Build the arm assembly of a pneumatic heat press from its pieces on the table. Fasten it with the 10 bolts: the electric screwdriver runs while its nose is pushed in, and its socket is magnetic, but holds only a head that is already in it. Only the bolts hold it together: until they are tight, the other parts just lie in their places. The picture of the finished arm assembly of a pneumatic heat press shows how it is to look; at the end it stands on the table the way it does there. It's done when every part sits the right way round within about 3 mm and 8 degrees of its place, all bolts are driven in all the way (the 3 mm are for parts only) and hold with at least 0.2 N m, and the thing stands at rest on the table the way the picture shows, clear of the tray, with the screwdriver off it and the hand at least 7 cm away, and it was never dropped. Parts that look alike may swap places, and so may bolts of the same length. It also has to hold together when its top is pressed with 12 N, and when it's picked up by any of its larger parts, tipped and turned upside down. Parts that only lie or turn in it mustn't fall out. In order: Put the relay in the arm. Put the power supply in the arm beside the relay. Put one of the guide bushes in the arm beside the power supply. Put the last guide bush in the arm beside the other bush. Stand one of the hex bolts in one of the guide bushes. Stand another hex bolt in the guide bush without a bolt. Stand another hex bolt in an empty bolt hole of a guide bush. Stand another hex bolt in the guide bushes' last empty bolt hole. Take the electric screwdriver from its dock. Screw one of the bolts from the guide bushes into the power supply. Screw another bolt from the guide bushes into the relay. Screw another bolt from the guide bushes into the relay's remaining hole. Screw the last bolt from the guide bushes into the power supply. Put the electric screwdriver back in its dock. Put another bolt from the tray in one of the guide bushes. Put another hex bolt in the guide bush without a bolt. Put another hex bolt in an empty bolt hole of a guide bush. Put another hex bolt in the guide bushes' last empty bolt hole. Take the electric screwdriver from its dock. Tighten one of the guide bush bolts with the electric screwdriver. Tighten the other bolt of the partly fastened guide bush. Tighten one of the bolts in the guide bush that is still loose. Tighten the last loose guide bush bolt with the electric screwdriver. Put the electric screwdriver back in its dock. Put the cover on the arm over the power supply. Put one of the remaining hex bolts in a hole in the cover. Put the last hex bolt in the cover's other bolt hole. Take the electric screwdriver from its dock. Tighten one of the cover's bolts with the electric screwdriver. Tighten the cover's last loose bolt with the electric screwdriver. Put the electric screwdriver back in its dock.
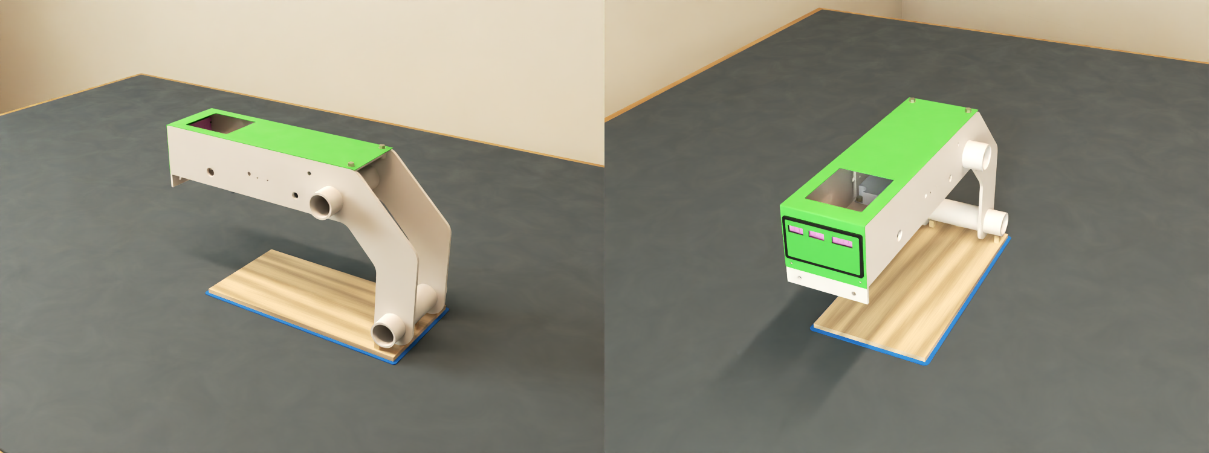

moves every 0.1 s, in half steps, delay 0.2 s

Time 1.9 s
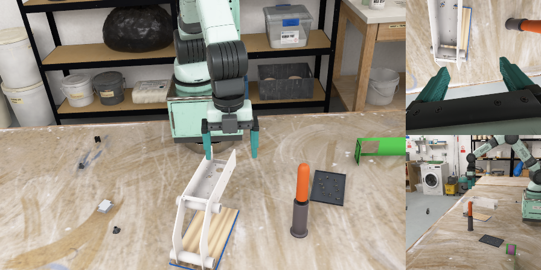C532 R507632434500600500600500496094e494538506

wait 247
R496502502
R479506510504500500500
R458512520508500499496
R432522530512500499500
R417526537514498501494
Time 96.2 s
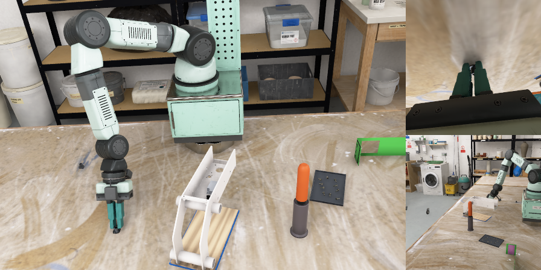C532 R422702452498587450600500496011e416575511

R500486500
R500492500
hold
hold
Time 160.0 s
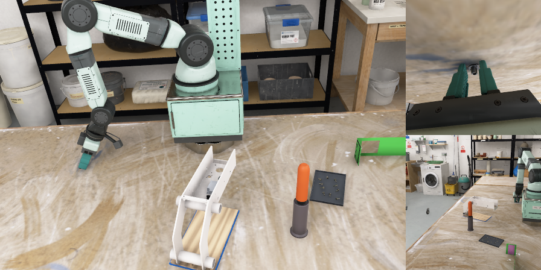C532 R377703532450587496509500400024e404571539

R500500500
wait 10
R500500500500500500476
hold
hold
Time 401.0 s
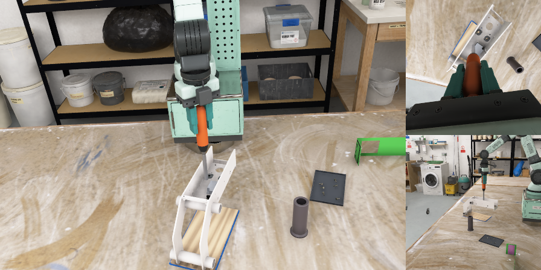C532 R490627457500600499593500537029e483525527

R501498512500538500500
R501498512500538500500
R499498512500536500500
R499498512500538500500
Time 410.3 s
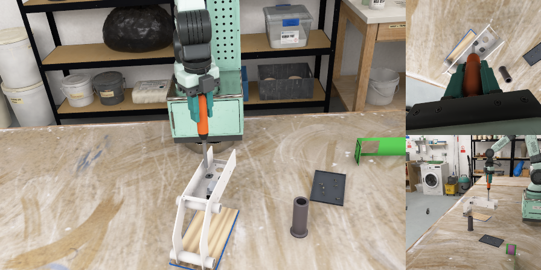C532 R490625465500600499583501555029e483523533

R498506432
R498512452
R500514474500500500500
R501512490
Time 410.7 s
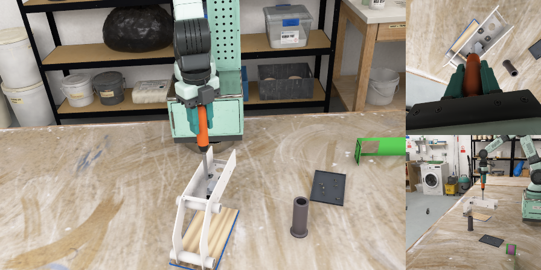C532 R490626452501600500583500556029e482528522

R502508498
R500506500
R500502500
R500500500
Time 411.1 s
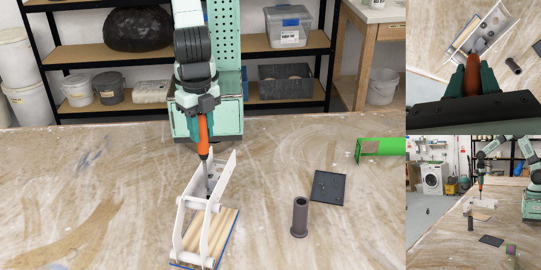C532 R490629450501600500583500556029e482529520

hold
hold
hold
hold
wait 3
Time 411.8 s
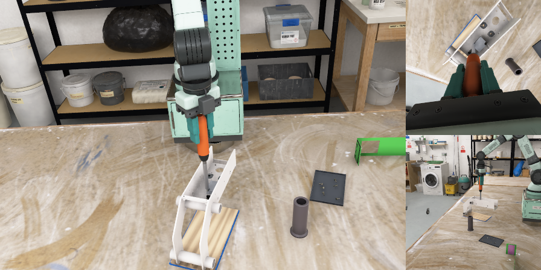C532 R490630450501600500583500556029e482529519

hold
hold
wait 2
R502502500
R502504502
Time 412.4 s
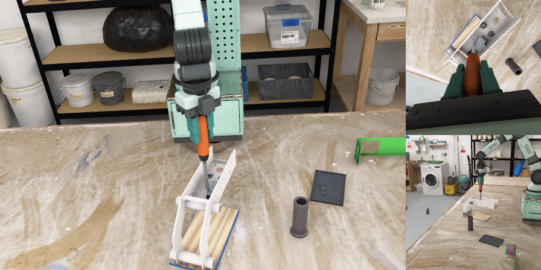C532 R490630450501600500583500556029e482529520

R500504502
R500502500
R500504500
R500504500
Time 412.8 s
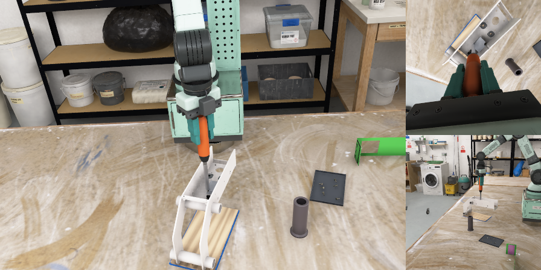C532 R490631450501600500583500556029e482529519

R500504500
R500504500
R500504500
R500504500
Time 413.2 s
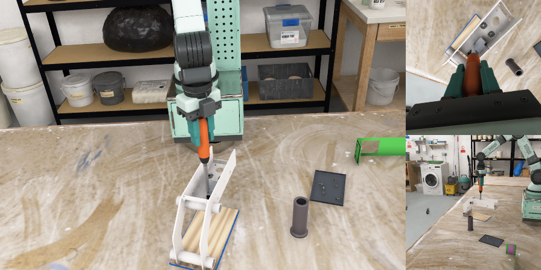C532 R490632450501600500583500556029e482529519

R500504500
R500498500
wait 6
R500502500
R500508500
R500512500
R500512500
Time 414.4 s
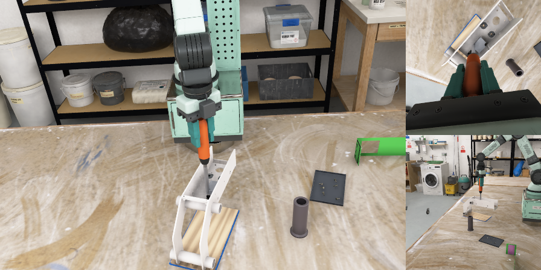C532 R490632450501600500583500556029e482530518

hold
hold
R500510502
hold
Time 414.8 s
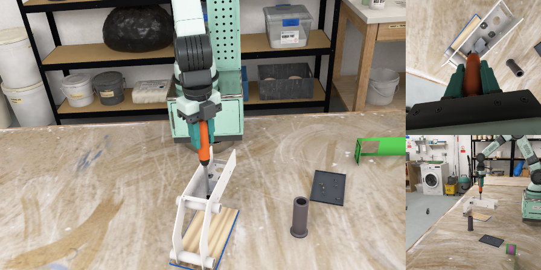C532 R490633450500600500583500556029e482530518

R500508500
hold
hold
hold
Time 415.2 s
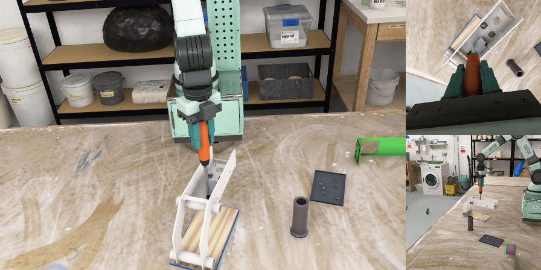C532 R490633450500600500583500556029e482530517

hold
R500510502
hold
hold
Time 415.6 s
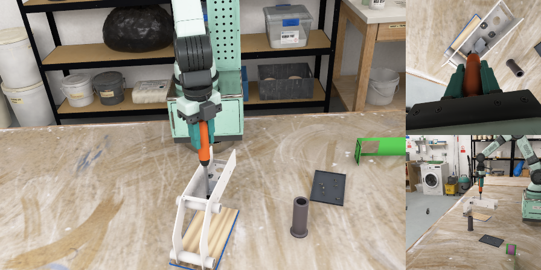C532 R490633450500600500583500556029e482530517

R500506500
hold
R500508500
R500510502
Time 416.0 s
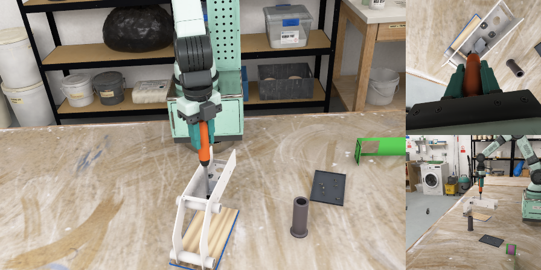C532 R490633450500600500583500556029e482530517

hold
hold
hold
hold
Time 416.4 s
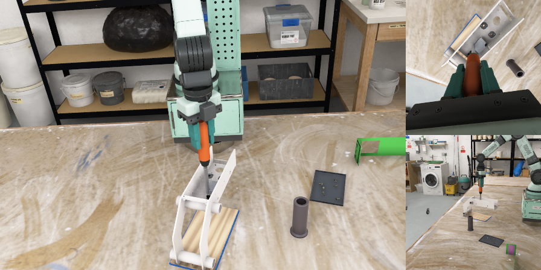C532 R490634450500600500583500556029e482530518

R500508500
hold
hold
hold
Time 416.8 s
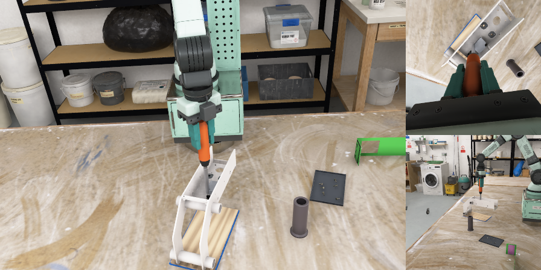C532 R490634450500600500583500556029e482530517

hold
R500510502
hold
hold
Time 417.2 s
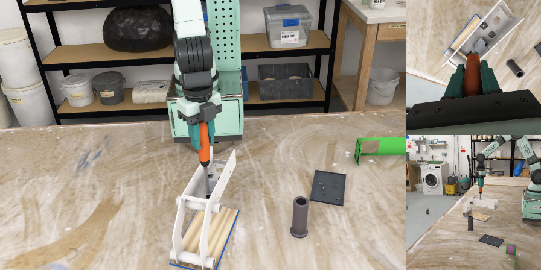C532 R490634450500600500583500556029e482530517

hold
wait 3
R500506500
R500492500
R500474500
